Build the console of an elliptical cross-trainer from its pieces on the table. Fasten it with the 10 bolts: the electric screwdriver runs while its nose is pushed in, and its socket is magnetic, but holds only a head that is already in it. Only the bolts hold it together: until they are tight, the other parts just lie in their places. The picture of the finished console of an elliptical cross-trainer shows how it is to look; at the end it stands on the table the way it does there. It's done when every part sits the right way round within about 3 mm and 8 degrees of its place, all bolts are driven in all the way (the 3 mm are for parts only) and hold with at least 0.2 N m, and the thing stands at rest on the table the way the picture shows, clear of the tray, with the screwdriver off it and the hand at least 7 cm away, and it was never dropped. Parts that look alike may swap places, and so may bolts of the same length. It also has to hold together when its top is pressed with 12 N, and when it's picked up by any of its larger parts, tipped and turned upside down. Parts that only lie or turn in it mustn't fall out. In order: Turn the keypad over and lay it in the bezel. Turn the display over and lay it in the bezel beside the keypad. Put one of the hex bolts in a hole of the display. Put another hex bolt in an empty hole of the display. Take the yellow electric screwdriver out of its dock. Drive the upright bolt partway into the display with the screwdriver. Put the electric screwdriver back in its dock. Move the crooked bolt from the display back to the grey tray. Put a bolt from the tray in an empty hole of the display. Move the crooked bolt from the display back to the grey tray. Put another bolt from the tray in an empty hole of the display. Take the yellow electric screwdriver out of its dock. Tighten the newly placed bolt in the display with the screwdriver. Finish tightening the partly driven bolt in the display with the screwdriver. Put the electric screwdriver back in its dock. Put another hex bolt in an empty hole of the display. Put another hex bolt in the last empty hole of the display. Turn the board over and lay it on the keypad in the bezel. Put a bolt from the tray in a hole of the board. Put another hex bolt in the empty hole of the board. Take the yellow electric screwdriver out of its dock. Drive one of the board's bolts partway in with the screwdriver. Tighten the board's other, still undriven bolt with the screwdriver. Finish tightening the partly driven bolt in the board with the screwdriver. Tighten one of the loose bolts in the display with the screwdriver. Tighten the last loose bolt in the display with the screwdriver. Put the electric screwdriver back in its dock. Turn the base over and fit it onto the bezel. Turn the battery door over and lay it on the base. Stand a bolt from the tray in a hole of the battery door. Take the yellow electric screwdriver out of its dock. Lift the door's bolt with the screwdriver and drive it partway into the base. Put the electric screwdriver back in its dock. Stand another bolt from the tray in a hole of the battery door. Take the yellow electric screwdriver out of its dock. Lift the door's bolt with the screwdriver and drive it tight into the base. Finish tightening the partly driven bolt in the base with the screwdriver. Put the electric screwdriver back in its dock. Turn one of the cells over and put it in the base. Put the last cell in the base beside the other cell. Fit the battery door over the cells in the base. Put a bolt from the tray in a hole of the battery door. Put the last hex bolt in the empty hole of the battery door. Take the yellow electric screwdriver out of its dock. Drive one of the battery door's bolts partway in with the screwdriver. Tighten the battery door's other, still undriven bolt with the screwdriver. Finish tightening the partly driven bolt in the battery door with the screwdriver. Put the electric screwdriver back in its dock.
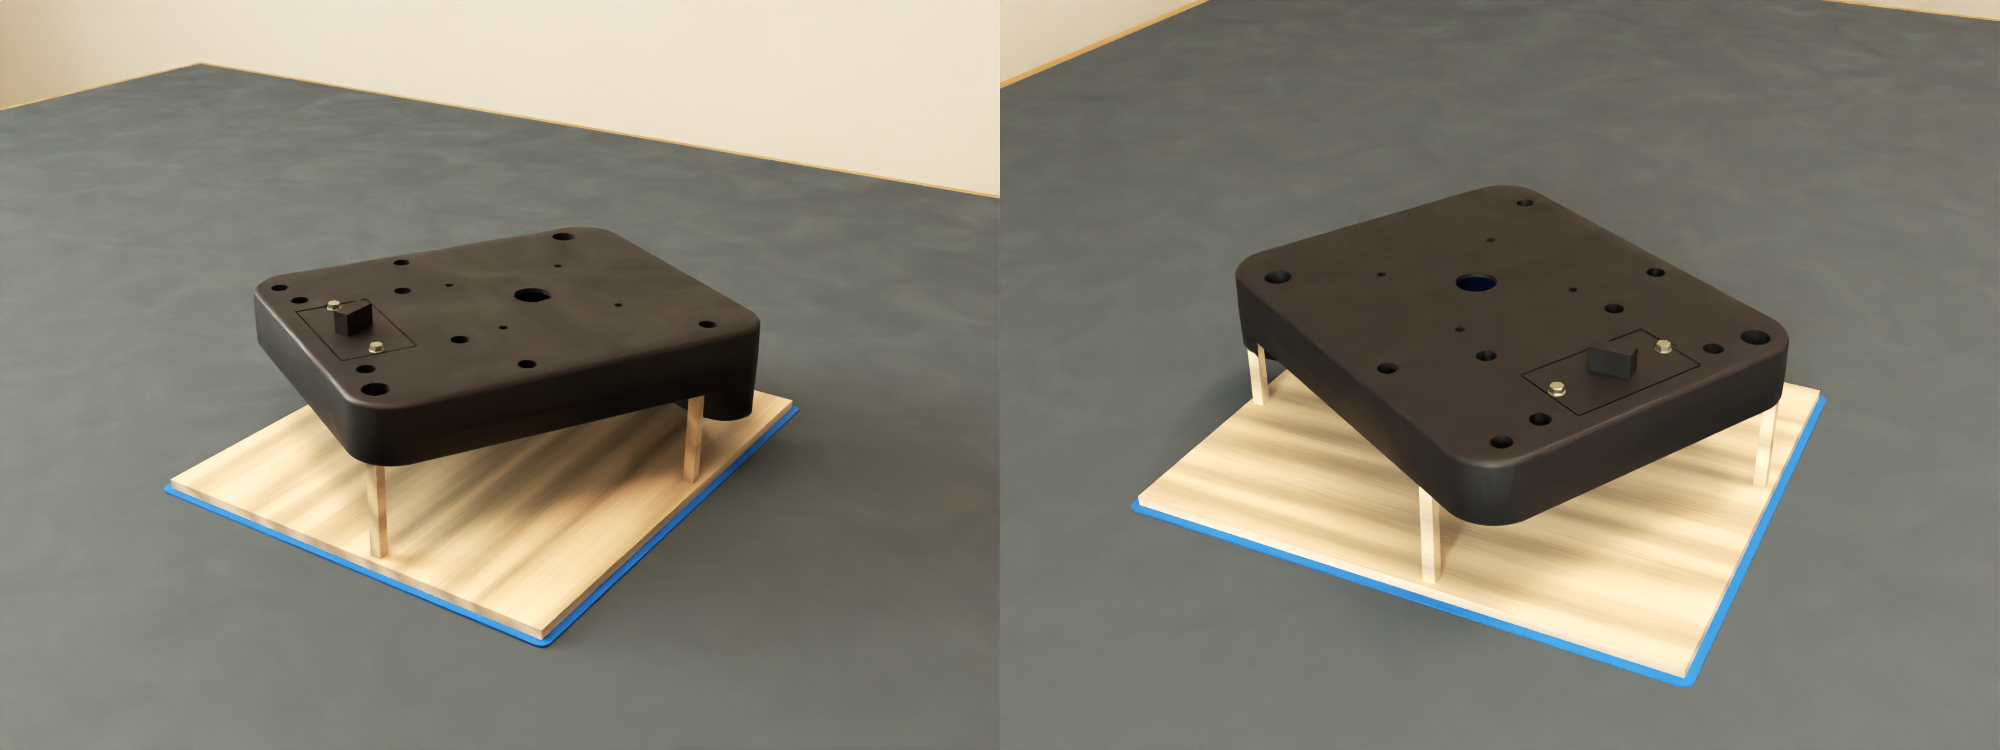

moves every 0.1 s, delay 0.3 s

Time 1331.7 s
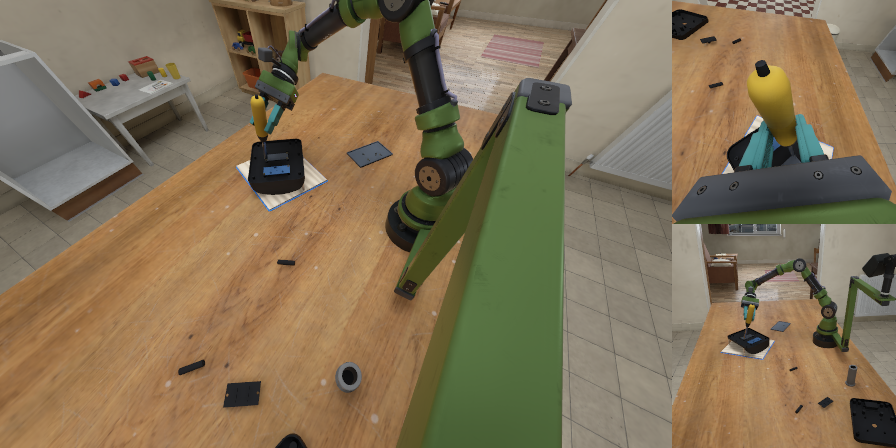C554 R446582391454561435411477540033e527516380

R494497507493501495500
R495498505495500496500
R496499503496500497500
R498499502497500498500
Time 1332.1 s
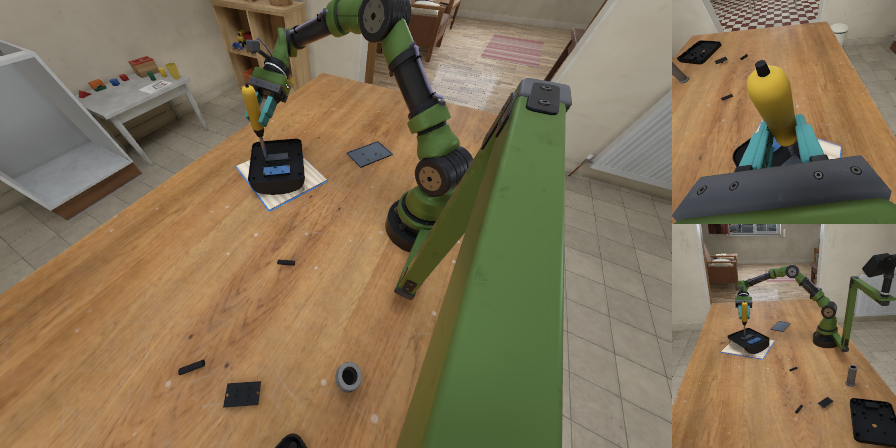C554 R442581396461556427410494543033e520525388

R499499502
hold
hold
hold
